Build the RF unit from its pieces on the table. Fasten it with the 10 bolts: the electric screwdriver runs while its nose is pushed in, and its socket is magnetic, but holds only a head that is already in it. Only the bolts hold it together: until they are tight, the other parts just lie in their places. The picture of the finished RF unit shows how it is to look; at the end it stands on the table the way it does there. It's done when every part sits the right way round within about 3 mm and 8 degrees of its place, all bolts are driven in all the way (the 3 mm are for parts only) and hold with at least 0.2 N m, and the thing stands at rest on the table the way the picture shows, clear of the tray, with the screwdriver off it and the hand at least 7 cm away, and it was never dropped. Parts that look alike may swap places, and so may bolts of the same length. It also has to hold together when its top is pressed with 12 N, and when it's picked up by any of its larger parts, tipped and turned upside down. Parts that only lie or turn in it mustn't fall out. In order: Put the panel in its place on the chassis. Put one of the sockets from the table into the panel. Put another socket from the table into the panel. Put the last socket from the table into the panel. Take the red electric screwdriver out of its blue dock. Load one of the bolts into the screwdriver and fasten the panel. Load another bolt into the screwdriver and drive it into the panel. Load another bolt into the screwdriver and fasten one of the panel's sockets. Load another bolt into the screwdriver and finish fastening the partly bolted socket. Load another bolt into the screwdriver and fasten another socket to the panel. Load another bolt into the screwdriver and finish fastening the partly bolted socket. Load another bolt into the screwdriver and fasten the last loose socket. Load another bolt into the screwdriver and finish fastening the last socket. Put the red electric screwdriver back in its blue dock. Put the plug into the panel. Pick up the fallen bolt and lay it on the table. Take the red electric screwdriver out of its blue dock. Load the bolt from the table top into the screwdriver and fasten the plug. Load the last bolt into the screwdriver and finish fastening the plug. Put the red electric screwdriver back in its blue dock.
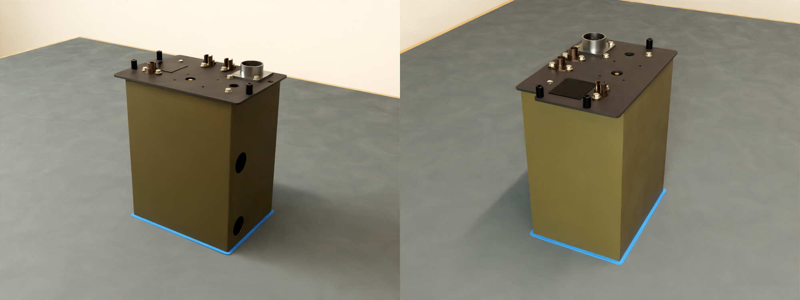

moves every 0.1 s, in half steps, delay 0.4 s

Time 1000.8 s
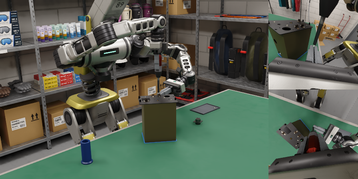C516 R525582630500600499533501594033e467534587 L524617630421524443442500581002e564583730

R500502500500482502500
hold
hold
hold
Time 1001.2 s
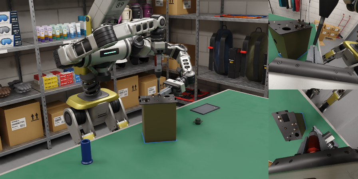C516 R524582630501600500484501599033e468536586 L525617630421524443442500581002e564583730

hold
R498502500
R498502500500502500500
R500500500500522500500
R502500500500546500500
R502500500500560500500
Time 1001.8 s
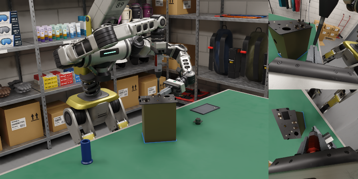C516 R524582630500600499481501598033e468536586 L524617630421524443442500581001e564583730

R500500502500562500500
R498500502500562500500
R498500502500560500500
R498500500502560500500e492482503
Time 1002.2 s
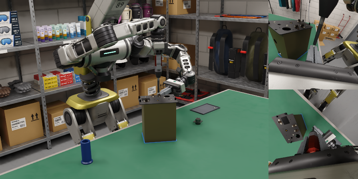C516 R525582630500600500497500600033e468536586 L524617630421524443442500581002e564583730

R500500500502562500500
R500500500500562500500
R500502502500558500500
R500502500500538500500
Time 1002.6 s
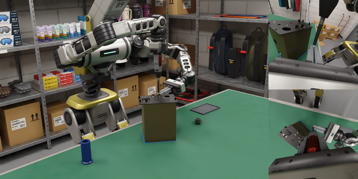C516 R525582630500600499547501588033e467533587 L524616630421523443442500581002e564583730

R500500500
hold
R500500500502500500500
hold
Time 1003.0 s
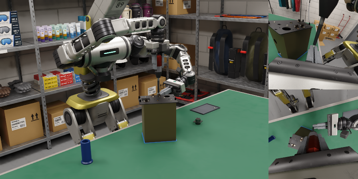C516 R525582630500600499580500560033e466530588 L525617630421524443442500581002e564583730

hold
R500500502500500500500
hold
R500500500500494500500 L500498500498500502500
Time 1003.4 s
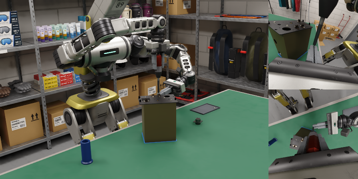C516 R525582630500600499582500558033e466530588 L525617630421524443442500581001e564583730

R500500500502472500500 L500498500493500509500
R500500498500450500500 L500498500490500515500
R500500500500440500500 L498498498488500517500
R500500502500438500500 L498498498488500515500
R500500502500438500500 L498498498488500515500
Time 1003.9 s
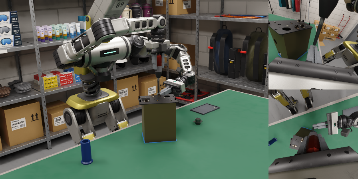C516 R525582630500600499581501559033e466530588 L525616630421523443442500581001e564583730

R500502500500440500500 L500498500490500515500
R498502500500440500500e502510496 L500500500493500511500
R498502498500438502500
R500500500500438502500
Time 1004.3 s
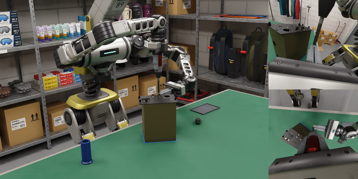C516 R525582630500600499550501587033e467533587 L524616629419509442442500581001e563587729

R500502500500444502500 L500498500
R500502500500466500500
hold
hold
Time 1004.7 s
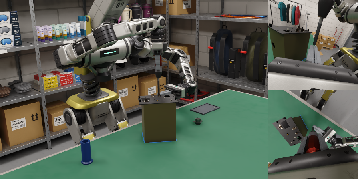C516 R525582630501600499512501599033e468535586 L524616629419500442442500581001e562590728

hold
hold
hold
hold
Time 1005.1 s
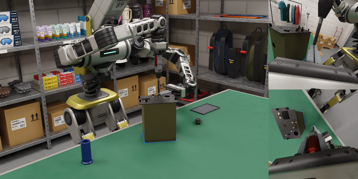C516 R525582630500600500480501598033e468537586 L524616629419500442442500581001e563590728

R500500500500508500500
R500500500500530500500
R500502500500552500500
R500502500500560500500e494484503
R500502500500562500500
R498502500500562500500
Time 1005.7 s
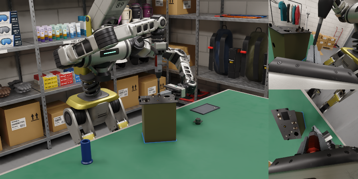C516 R525582630500600500482500598033e468537586 L524616629419500442442500581001e563590728

R498502500500562500500
R498500500500560500500
R500500502500560500500
R500502502500562500500
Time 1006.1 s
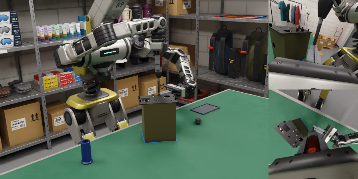C516 R525582630500600500524500597033e467534587 L524616629419500442442500581001e563590728

R500502502500554500500e495484507
R500502500500530500500
R500500500500510500500
hold
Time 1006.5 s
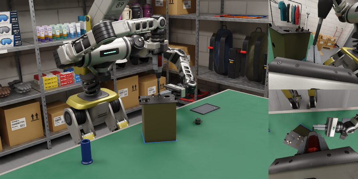C516 R525582630500600499564500577033e466532587 L524616629419500442442500581001e563590728

hold
hold
hold
hold
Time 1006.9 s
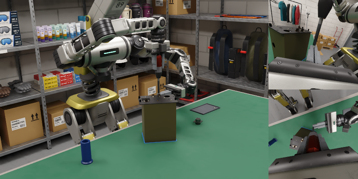C516 R525582630500600499582500558033e466530588 L524616629419500442442500581001e562590728

R500502500500490500500
R500502498500466500500
R500502498500448500500
R500502498500440500500
R500502500500438500500
R498502500500438500500
R498500500500438500500
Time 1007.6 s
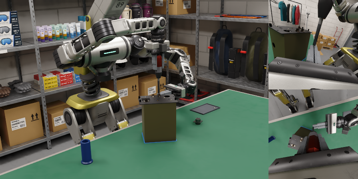C516 R525583630500600499575500567033e466531588 L524616629419500442442500581002e562590728

R498500500500440500500
R500500500500440502500
R500500500500438502500e504508500
R498500500500448500500
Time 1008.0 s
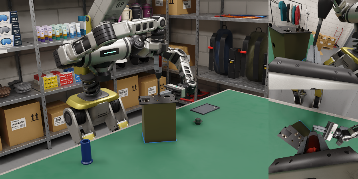C516 R525583630500600500538500593033e467534587 L524616629419500442442500581002e562590728

R498500500500472500500
hold
hold
hold
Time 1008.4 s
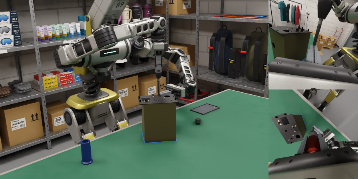C516 R525583630500600500493500600033e468536586 L524616629419500442442500581002e562589728

hold
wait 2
R500500500500510500500
R500500500500534500500
R500500500500554502500
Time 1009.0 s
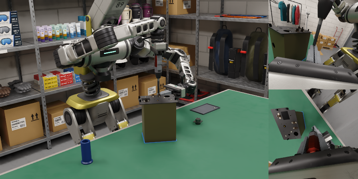C516 R524583630500600500481500598033e468537586 L524616629419500442442500581001e562590728

R502502500500562502500
R500502502500562500500
R500500502500562500500
R498500500500562500500e493482505
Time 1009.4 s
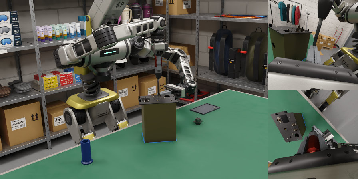C516 R525583630500600500497500600033e468536586 L524616629419500442442500581002e562590728

R498500500500562500500
R498500500500560500500
R500500500500560500500
R500502500500550500500
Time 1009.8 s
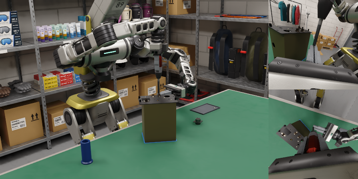C516 R525583630500600500542500591033e467534587 L524616629419500442442500581002e562590728

R500502500500526500500
hold
hold
hold
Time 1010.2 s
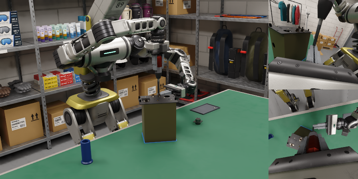C516 R525583630500600499577500563033e466531588 L524616629419500442442500581002e563590728

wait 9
R500500500
hold
hold
hold
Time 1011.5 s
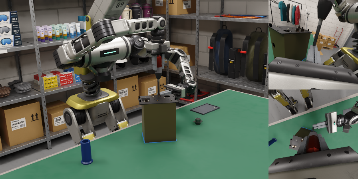C516 R525583630500600499581500558033e466531588 L524616629419500442442500581001e563590728

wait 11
L500500500500500500514
L500500500500500500512
hold
hold
hold
hold
hold
hold
hold
hold
R500496500 L502500502
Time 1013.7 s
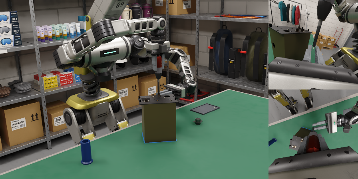C516 R525583630500600499581500558033e466531588 L524616629419500442442500581013e563590728

R500492500 L507500507
R500486500 L513500511500500498505
R500482496 L521502512504500496500
R501478488 L527504511507500491506
R499474472 L537510510512500483500
R495470456 L545516509517500476505
R493470442 L551522504524502467500
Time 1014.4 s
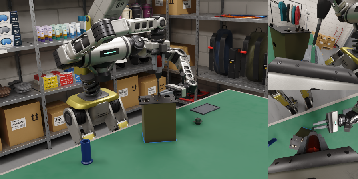C516 R525582630500600500581500558033e466530588 L526616631419500442442500581018e562589729

R492474432 L556526500530502460505
R493480434 L558526497531500456500
R494484444 L558526499531498454504
R498488462 L558526499533500454500
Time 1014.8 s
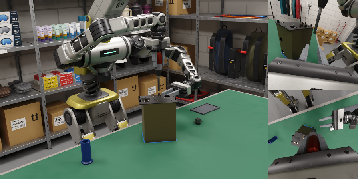C516 R524577624500600499581500558033e463529586 L534618633420515442442500581029e563585731

R499492478 L558526497533500454500
R501496490 L558524497533500454500
L558522499533500454500
L559522501533500454500
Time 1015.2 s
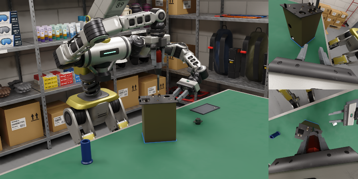C516 R523573612500600500581500558033e458529580 L544623633428547449442500581038e566580728

L559522501533500454505e513484456
L559520503531500454500
L557518502529500456497
L551516502526500465500
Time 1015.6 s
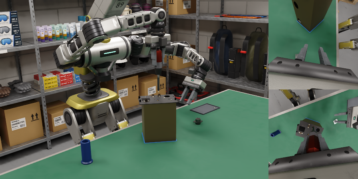C516 R523572608500600499581500558033e457529580 L559629632453582467442499581038e569578721

L541510503521500471500
L529506503514500478500
L516502500509500487500
L508500501503500494500
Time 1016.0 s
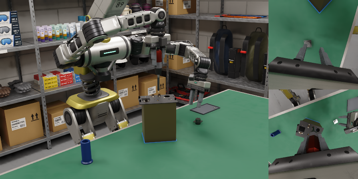C516 R523572608500600499581500558033e457529580 L571633633483598488442500581043e571575711

hold
hold
hold
hold
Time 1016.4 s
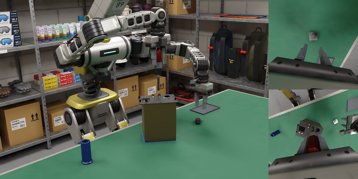C516 R523572608500600499581500558033e457529580 L578635633499600500442500581040e572575705

hold
hold
hold
hold
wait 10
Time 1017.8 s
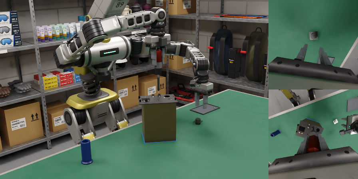C516 R523572608500600500581500558033e457529580 L578635633500600500442500581040e572575705

hold
hold
hold
hold
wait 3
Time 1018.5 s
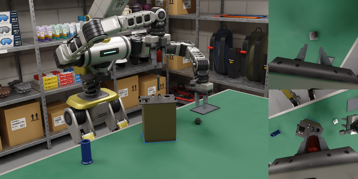C516 R523572608500600499581500558033e457529580 L578635633500600500442500581040e572575705

hold
hold
hold
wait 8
R500500500
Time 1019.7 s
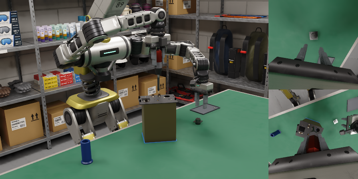C516 R523572608500600499581500558033e457529580 L578635633500600500442500581040e572575705

R500506502
R500512504
R498514504
R498512504
R500508500
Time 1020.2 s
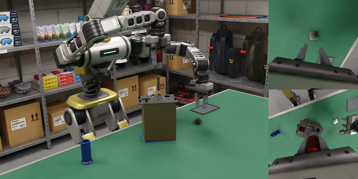C516 R523572608500600500581500558033e457529580 L578635633500600500442500581040e572575705

R502504500e500496504
R502502500
hold
R500502500
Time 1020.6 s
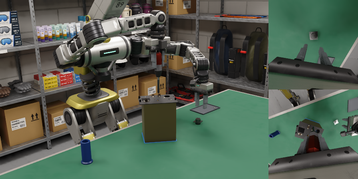C516 R523575609500600499581500558033e458530579 L578635633500600500442500581040e572575705

hold
hold
hold
hold
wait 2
